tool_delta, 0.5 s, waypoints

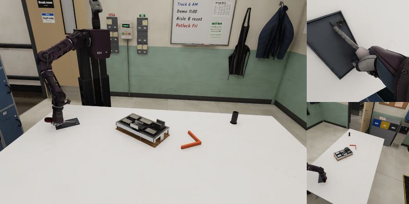R -628 652 1064, -58 78 23, 50 56 -67, 0, tips 30 53 86, 16 29 60, 4 28 60, -7 25 56, -18 24 54. Base. Camera 671, 1 41 91, 100 -2 0

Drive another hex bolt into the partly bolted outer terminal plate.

R504495502501502504500t499502499i501509486m500510490r498511489l500510484 B500500500
